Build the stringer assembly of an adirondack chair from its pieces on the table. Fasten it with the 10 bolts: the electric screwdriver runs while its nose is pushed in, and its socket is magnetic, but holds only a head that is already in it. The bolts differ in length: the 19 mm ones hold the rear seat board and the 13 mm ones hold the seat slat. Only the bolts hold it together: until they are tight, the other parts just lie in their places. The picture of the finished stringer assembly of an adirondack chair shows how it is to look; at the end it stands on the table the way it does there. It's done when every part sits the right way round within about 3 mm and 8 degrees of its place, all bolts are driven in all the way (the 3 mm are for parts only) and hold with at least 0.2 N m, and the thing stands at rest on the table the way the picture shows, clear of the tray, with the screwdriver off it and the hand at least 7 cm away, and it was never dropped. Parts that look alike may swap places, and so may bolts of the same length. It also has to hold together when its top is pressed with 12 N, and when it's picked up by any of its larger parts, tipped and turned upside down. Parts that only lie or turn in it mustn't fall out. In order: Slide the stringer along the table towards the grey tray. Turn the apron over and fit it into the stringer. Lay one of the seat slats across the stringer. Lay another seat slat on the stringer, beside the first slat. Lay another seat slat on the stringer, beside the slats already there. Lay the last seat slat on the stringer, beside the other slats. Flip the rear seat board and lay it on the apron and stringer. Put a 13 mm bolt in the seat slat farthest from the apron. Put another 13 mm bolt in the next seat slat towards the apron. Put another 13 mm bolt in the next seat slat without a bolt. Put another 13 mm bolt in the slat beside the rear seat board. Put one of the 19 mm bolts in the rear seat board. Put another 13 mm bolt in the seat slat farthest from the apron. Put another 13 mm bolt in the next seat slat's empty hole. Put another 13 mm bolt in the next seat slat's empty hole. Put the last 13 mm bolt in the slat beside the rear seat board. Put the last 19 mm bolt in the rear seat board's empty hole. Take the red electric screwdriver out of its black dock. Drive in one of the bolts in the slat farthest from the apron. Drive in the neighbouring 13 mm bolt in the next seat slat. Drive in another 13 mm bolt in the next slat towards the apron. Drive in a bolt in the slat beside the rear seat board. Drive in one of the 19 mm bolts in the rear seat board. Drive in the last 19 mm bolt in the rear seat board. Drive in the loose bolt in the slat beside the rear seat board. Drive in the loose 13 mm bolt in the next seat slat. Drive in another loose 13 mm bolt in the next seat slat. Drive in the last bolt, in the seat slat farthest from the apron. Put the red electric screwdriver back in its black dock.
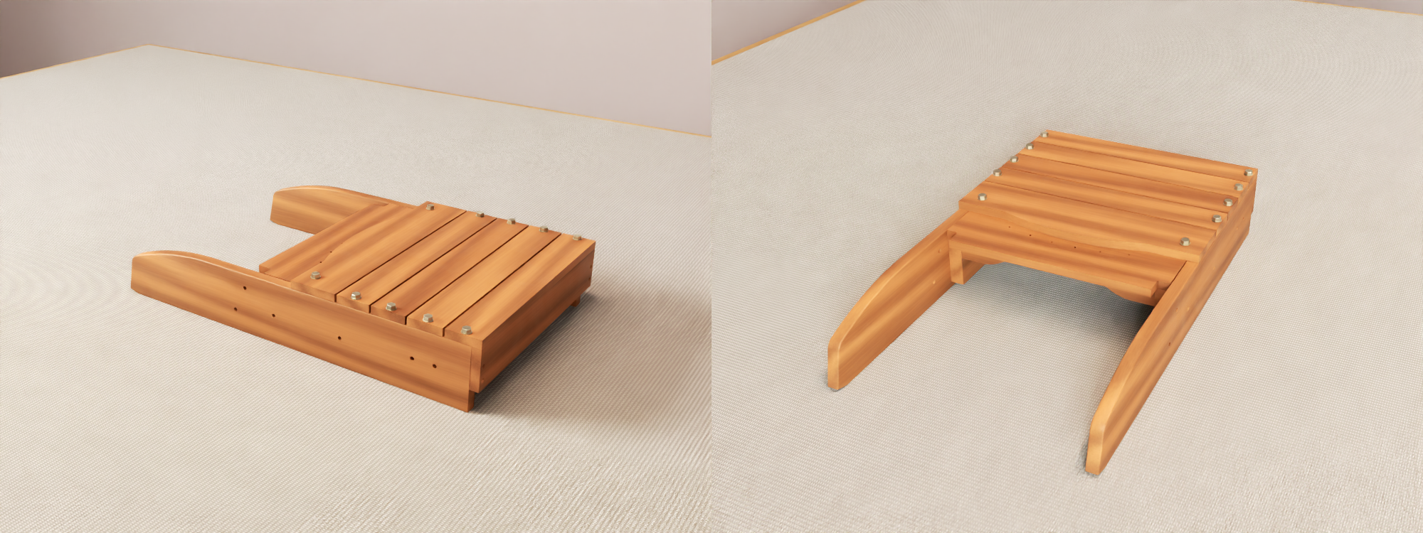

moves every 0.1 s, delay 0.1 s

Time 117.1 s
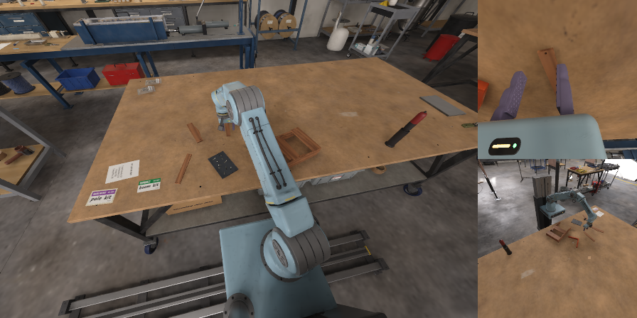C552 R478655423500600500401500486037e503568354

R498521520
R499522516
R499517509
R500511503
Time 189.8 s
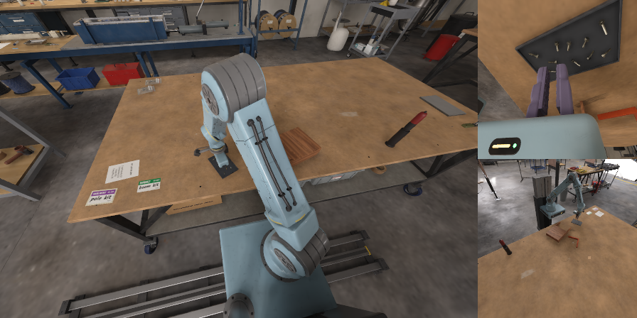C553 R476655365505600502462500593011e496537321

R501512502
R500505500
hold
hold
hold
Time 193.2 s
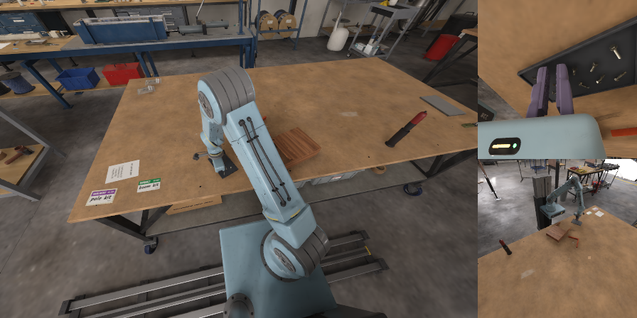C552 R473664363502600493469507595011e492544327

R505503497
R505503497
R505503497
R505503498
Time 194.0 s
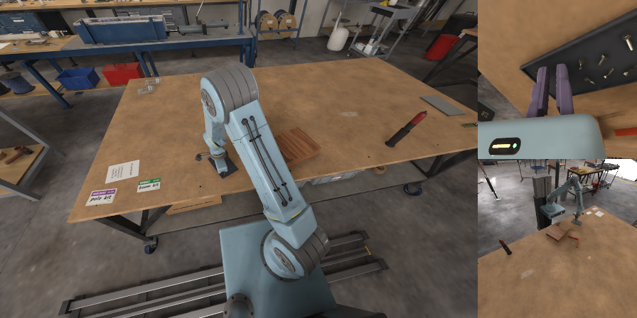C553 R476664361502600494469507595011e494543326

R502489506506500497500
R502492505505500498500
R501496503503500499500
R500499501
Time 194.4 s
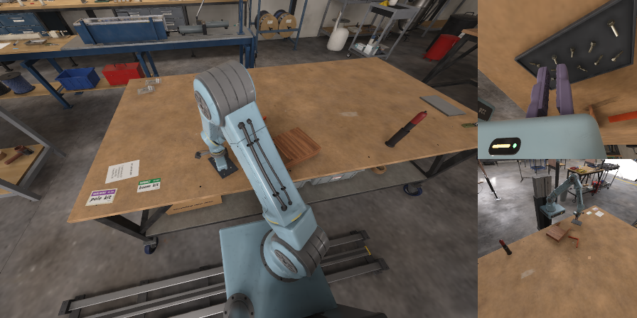C553 R477659364506600501469501595011e492541322

hold
hold
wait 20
R499502500
R496509498
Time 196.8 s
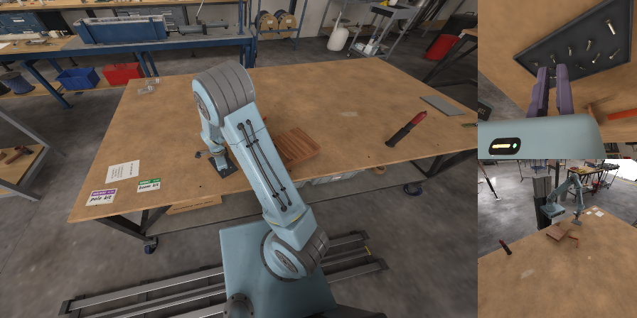C553 R477659364506600502469500595011e492540321

R492514497
R493513497
R497508499
R500505500
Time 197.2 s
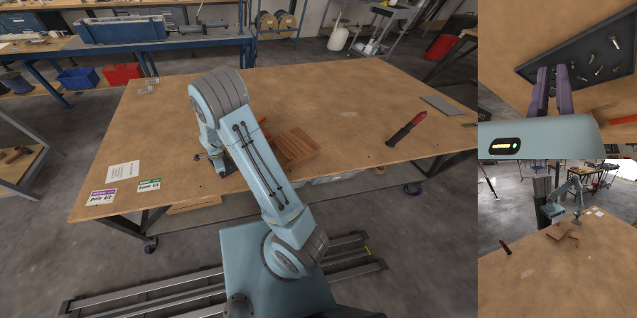C553 R475664363506600502469500595011e489543323

R500504500
R500503500
R500502500
hold
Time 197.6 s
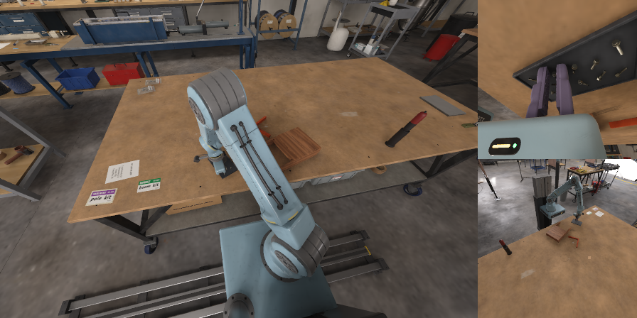C553 R475666363506600502469500595011e488545324

R501501500
hold
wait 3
R500501499500500500495
R501500499500500500495
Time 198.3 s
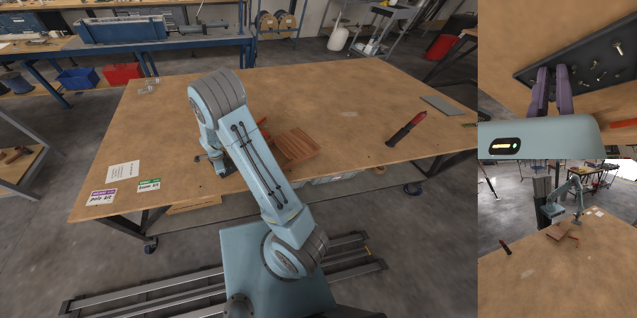C553 R475666363506600502469500595010e488545324

R500500500500500499491
hold
R500501500500500500500
hold
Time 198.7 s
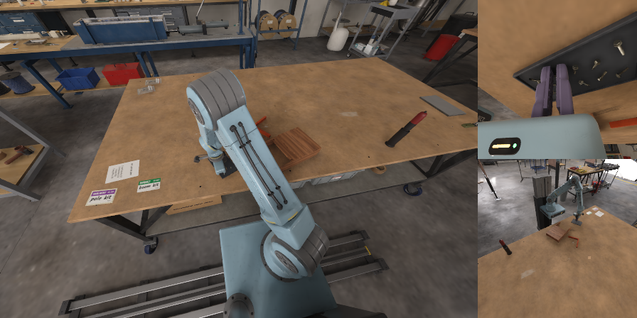C553 R475666363507600502469500595006e488545323

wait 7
R500500500
R501492501500499500500
R503480503500498501500e515486496
R513476508499491504500
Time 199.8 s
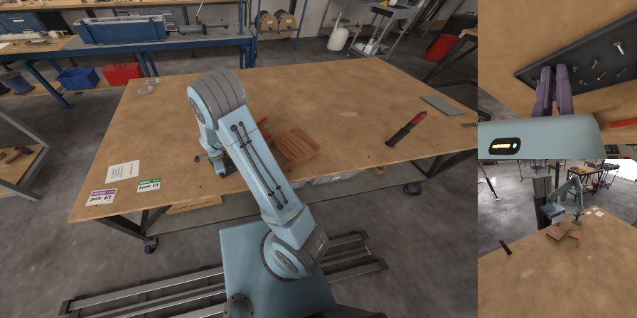C553 R475665363506600502469500595006e489544323

R526481515497483506500e539486511
R532486519495479508500
R532489520495478508500
R534491522494477508500
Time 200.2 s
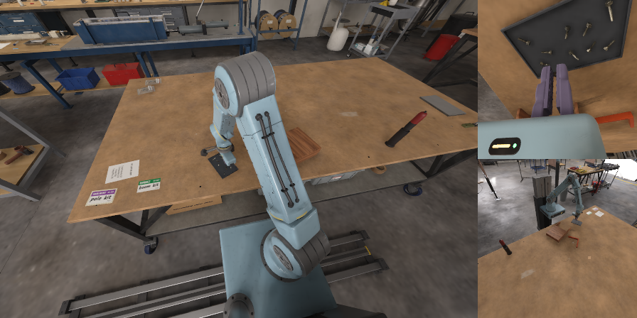C553 R484656369498600498449500586006e504538327

R535492523493475508500
R538492525492474508500
R541491525491473507500
R541491524490472506500
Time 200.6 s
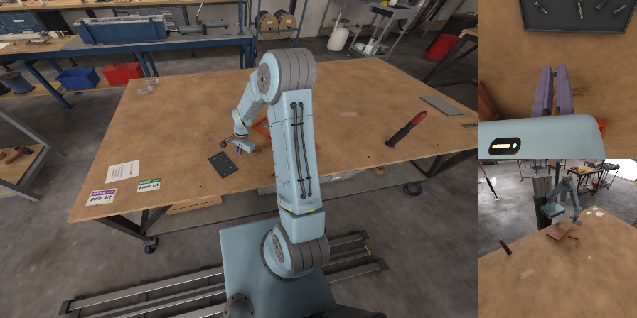C553 R500652379489598486421500562006e525539337

R541491522489472505500
R543492522489471504500
R544493523489471502500
R544494524488471501500
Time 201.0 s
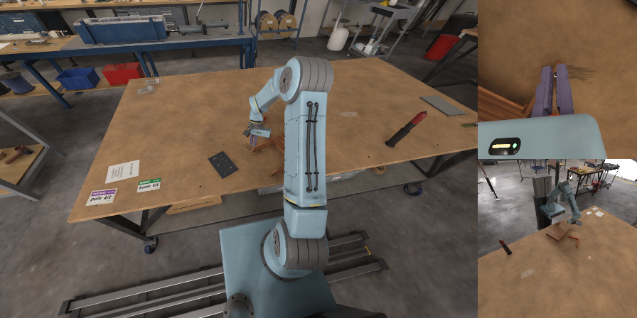C553 R515648388490594468404500529006e539547346

R543494524488472500500
R544493524488471498500
R543493523489471497500
R544494525489471496500
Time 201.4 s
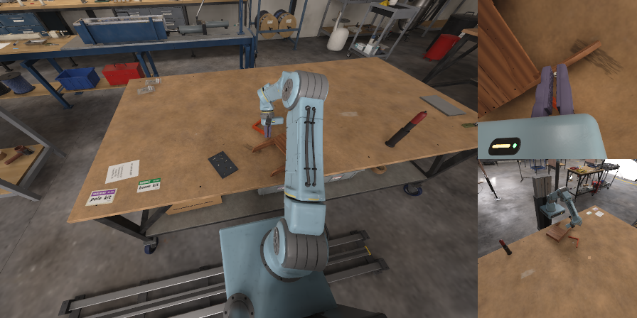C553 R537644400509586450402499481006e543559355

R545494526489471494500
R545494528490471493500
R545494528491471492500
R546494529491470491500
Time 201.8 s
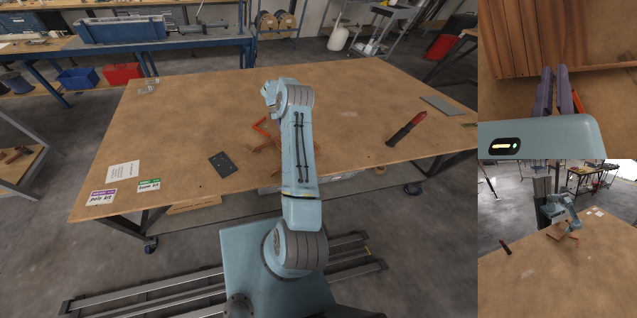C553 R557642411537576447418499442006e541572362

R546496530492470490500
R544499530493470489500
R539504527495474490500
R532510524497478492500
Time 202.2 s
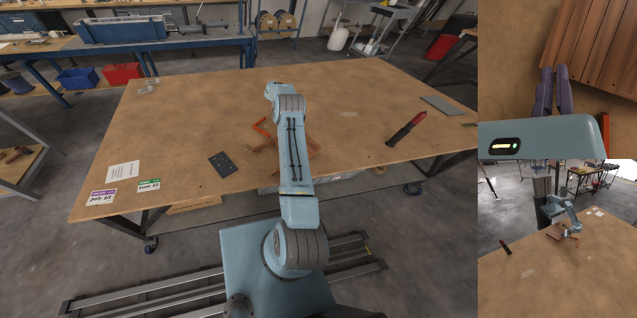C553 R577640423566563460449499414006e540581366

R519515515499486495500
R505516507
R499511503500498499500
hold
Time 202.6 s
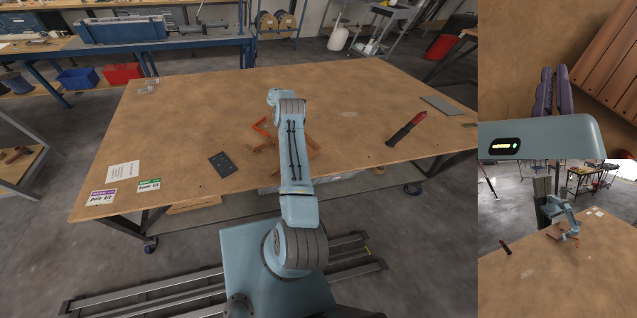C553 R586645430578557473468500405006e542586368

hold
hold
hold
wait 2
R498501495
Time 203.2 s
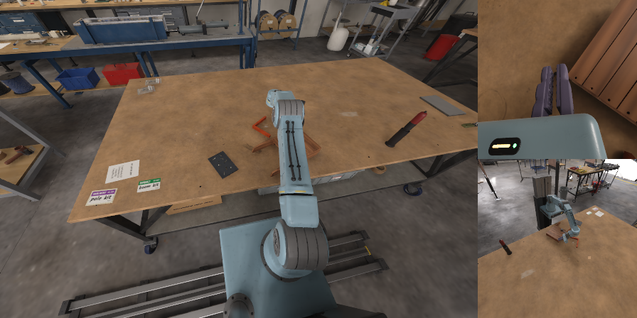C553 R586647430578556474469500405006e542587368

R497502489
R497503487e504484495
R497504487
R498504491
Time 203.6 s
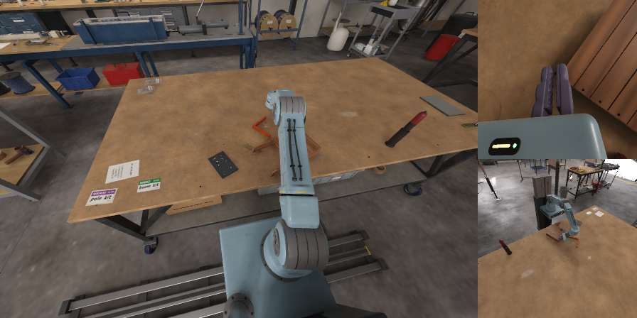C553 R585648426578556474469500405006e542582367

R499504495
R500503498
R500502499
hold
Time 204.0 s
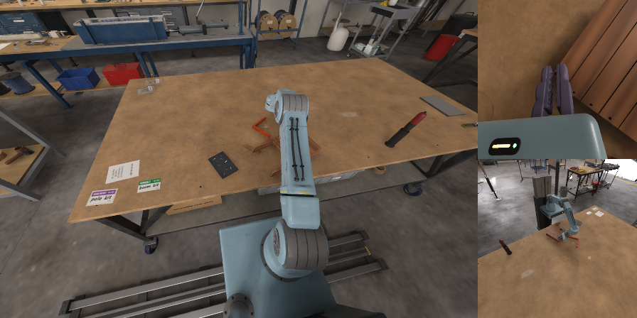C553 R585649424578556474469500405006e543580366

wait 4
R499501501
R498501502
R497501502
R497501501
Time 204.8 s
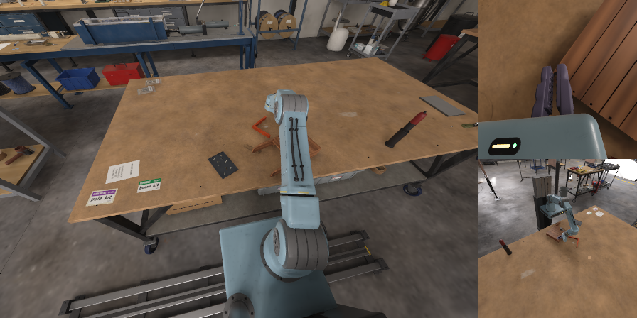C553 R584650424578556474469500405006e542581366

R498500501
R498501501
R498501501
hold
